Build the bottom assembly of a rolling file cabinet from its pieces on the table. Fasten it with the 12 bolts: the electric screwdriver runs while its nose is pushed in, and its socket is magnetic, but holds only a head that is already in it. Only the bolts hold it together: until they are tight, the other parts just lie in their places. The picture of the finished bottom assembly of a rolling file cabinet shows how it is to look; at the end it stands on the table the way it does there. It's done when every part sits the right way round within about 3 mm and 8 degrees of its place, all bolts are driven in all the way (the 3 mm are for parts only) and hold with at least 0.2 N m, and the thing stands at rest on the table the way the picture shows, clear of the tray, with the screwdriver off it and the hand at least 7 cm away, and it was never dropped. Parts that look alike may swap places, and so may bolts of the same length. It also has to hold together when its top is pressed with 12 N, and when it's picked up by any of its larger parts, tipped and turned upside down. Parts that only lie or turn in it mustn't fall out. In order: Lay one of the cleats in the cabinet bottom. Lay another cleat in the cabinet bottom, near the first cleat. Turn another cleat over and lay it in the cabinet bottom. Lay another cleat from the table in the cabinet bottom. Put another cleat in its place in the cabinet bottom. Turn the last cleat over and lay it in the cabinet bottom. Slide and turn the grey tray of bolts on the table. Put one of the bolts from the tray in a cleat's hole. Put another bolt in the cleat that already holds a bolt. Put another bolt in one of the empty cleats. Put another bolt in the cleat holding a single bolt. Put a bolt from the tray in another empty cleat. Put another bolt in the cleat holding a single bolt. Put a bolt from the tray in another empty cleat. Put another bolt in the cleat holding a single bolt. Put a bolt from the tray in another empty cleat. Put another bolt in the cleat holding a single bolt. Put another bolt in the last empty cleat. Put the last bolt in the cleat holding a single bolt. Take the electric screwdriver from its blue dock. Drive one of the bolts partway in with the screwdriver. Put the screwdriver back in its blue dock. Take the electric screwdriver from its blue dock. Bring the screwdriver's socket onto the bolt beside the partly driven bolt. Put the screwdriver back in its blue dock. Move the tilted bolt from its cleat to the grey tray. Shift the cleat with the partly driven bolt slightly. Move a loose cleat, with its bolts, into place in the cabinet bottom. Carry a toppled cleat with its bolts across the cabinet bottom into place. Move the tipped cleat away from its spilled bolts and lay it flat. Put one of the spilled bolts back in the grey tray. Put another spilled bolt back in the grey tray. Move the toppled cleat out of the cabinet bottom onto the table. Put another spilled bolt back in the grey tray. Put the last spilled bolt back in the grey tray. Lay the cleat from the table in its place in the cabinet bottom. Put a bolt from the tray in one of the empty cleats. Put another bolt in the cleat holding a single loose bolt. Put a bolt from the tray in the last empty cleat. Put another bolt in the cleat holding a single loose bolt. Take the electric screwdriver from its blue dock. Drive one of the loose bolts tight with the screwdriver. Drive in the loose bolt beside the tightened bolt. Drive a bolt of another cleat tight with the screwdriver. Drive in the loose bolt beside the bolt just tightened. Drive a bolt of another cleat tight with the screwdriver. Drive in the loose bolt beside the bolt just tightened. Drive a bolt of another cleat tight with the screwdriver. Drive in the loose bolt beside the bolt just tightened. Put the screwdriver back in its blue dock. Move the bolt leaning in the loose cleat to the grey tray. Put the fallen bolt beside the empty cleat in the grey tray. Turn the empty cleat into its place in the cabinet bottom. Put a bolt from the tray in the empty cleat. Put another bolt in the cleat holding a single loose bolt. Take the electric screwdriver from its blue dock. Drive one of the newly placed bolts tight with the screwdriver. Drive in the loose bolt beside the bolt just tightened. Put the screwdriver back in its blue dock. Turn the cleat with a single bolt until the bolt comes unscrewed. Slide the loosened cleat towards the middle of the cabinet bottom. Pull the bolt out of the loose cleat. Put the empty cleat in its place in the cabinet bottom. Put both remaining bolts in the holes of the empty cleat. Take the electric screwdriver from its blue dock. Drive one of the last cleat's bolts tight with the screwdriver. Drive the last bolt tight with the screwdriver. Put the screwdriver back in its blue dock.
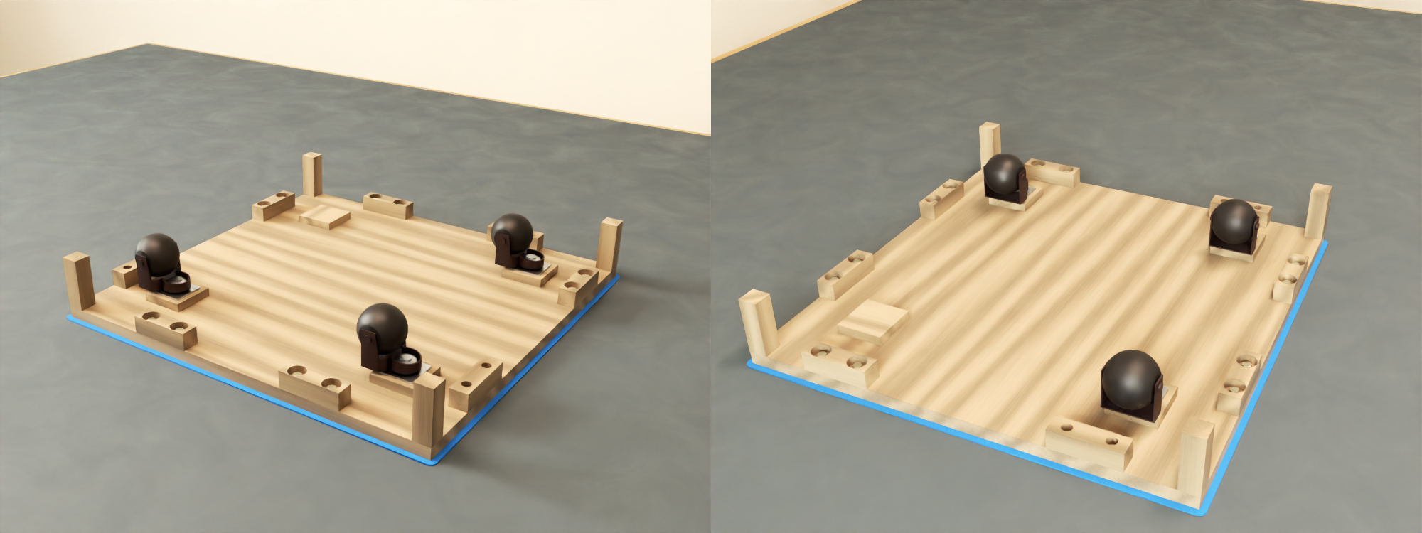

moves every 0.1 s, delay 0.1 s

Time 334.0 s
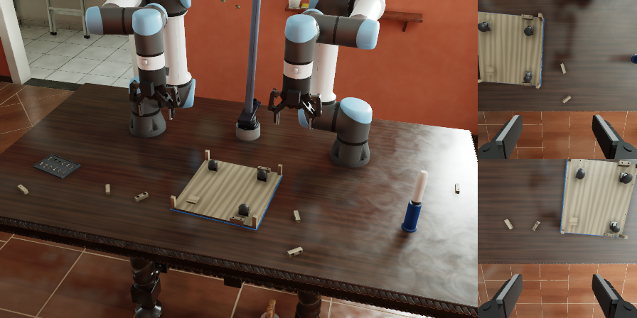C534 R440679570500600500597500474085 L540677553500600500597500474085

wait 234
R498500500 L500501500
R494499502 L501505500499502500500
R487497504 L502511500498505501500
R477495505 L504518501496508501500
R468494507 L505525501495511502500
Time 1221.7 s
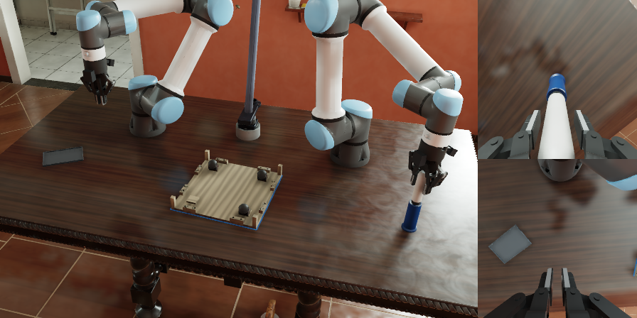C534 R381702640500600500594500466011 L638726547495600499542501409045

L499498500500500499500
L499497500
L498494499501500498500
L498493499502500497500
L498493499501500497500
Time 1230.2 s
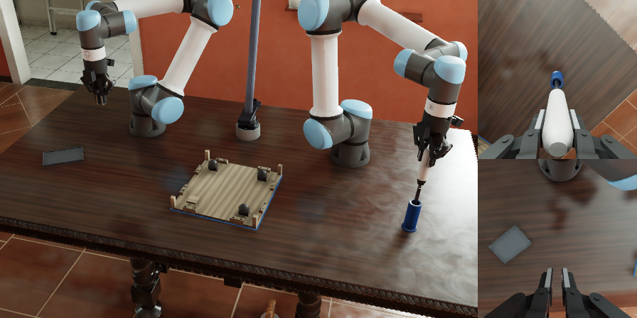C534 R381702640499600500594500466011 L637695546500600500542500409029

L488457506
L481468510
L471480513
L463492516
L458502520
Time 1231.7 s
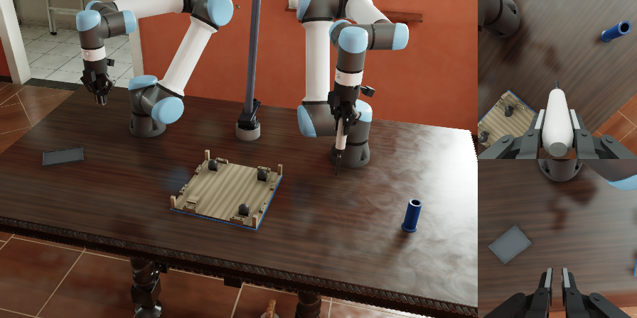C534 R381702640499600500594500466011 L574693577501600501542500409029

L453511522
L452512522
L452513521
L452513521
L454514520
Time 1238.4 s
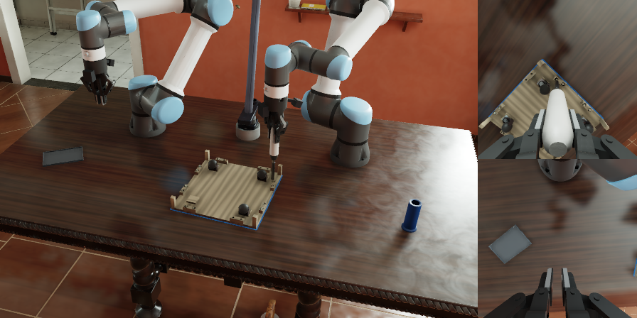C534 R381702640500600500594500466011 L531715599500600500542500409029

L500502500
L500502499
L500502500
L500502500
L500502500
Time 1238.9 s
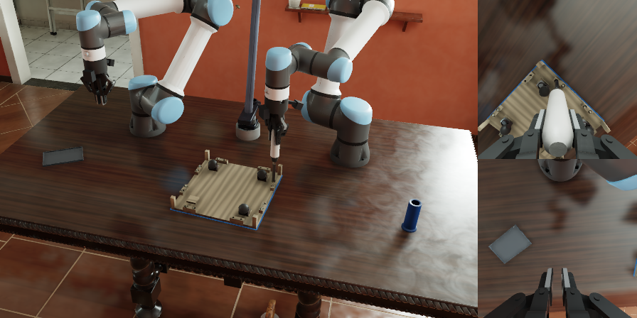C534 R381702640500600500594500466011 L531717599500600500542500409029

hold
hold
L500501500
L501500500
hold
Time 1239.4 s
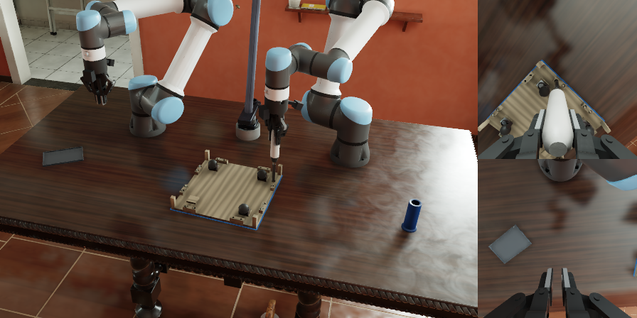C534 R381702640500600500594500466011 L531717599500600500542500409029

L501500500
L502500500
L503500500
hold
L502500501
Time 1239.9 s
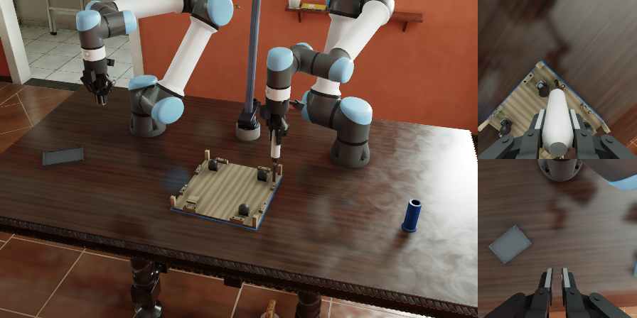C534 R381702640500600500594500466011 L532717599500600500542500409029

L501501501
L500502500
hold
hold
hold
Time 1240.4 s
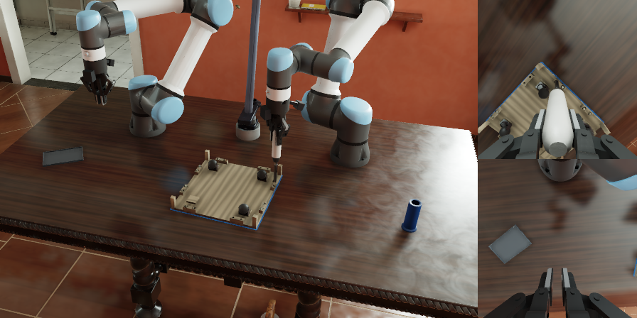C534 R381702640500600500594500466011 L532717599501600500542500409029

hold
hold
hold
hold
hold
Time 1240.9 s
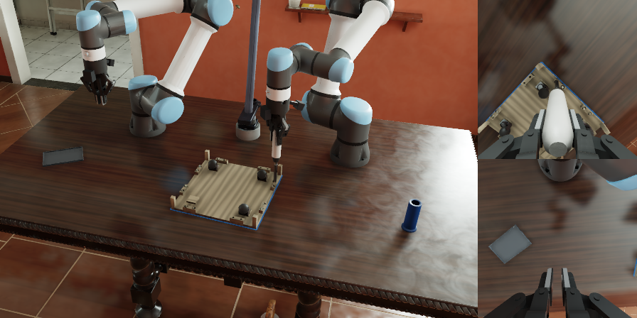C534 R381702640500600500594500466011 L532717599501600500542500409029

L499501501
hold
hold
hold
hold
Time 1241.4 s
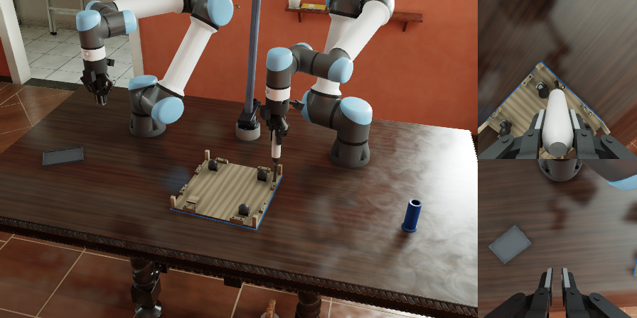C534 R381702640500600500594500466011 L532717600501600500542500409029

hold
hold
hold
hold
hold
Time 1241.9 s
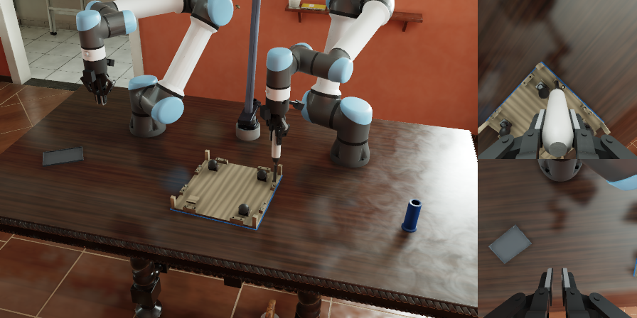C534 R381702640500600500594500466011 L532717600501600500542500409029

hold
hold
hold
hold
hold
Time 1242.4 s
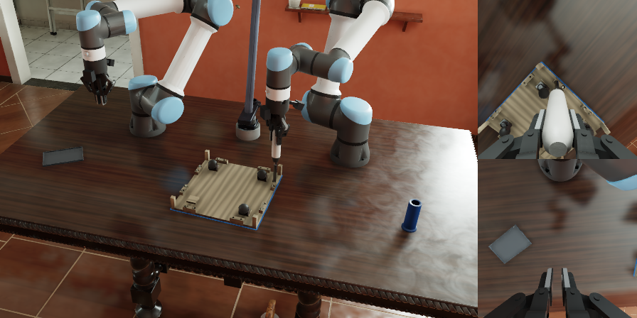C534 R381702640500600500594500466011 L532717600501600500542500409029

hold
hold
hold
hold
hold
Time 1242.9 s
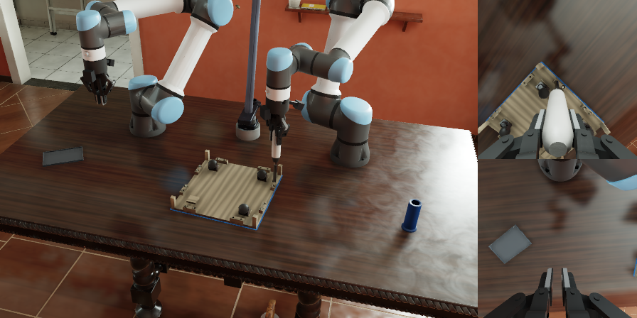C534 R381702640500600500594500466011 L532717600501600500542500409029

hold
hold
hold
hold
hold
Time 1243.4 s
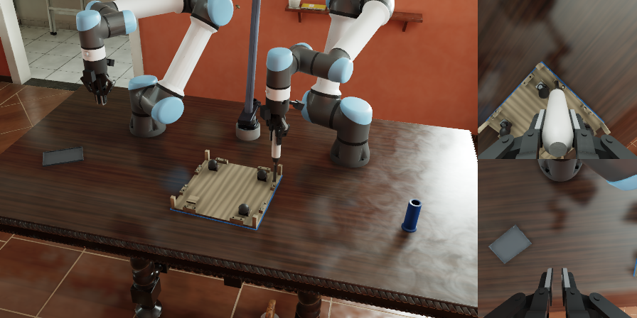C534 R381702640500600500594500466011 L532717600501600500542500409029

hold
hold
hold
hold
hold
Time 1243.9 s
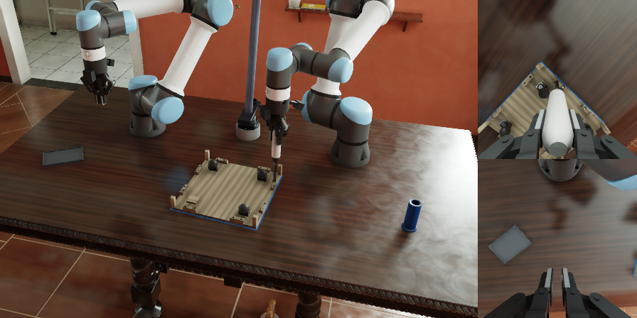C534 R381702640500600500594500466011 L532717600501600500542500409029

hold
hold
hold
hold
hold
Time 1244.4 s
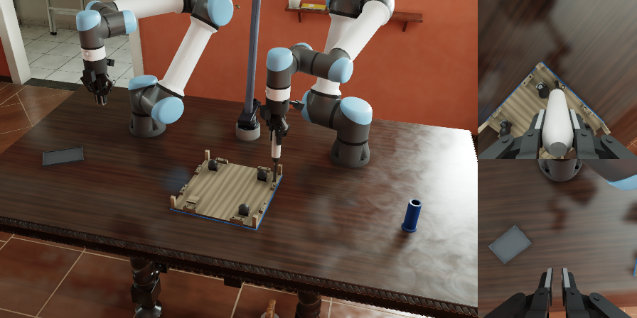C534 R381702640500600500594500466011 L532717600501600500542500409029

hold
hold
hold
hold
hold
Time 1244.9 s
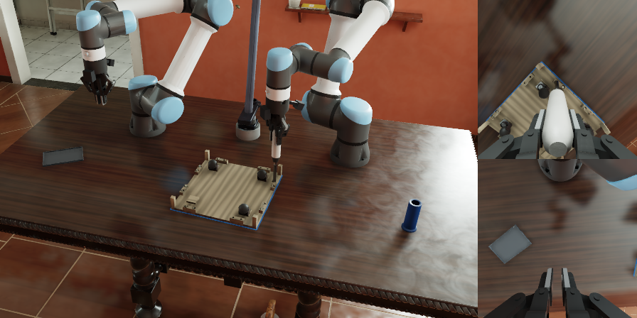C534 R381702640500600500594500466011 L532717600501600500542500409029

hold
hold
hold
hold
hold
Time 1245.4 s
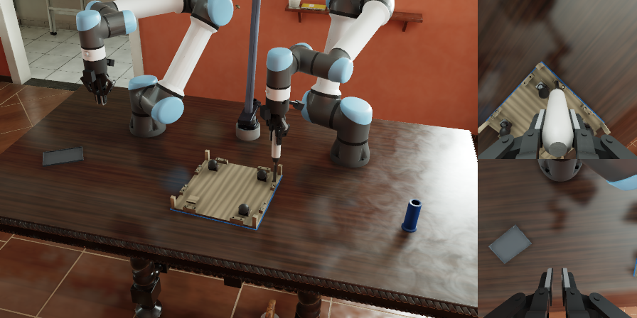C534 R381702640500600500594500466011 L532717600501600500542500409029

hold
hold
hold
hold
hold
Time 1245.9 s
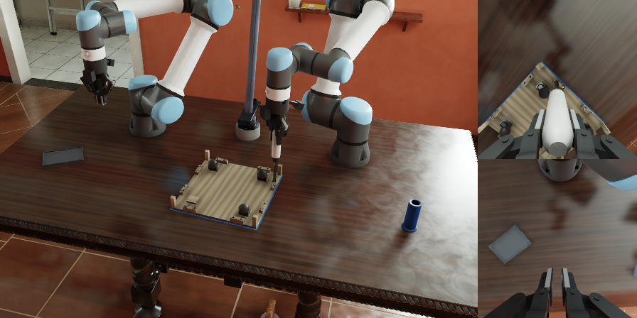C534 R381702640500600500594500466011 L532717600501600500542500409029

hold
hold
hold
hold
hold
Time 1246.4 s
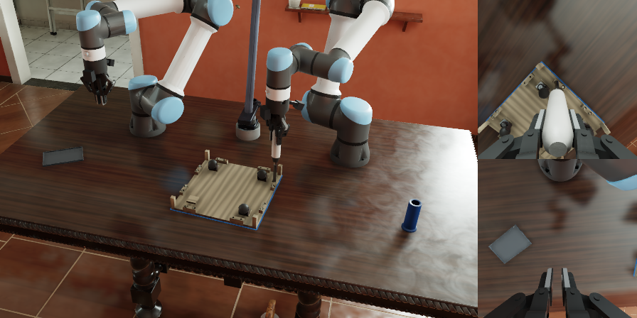C534 R381702640500600500594500466011 L532717600501600500542500409029

hold
hold
L500500500
L500499500
L500498500
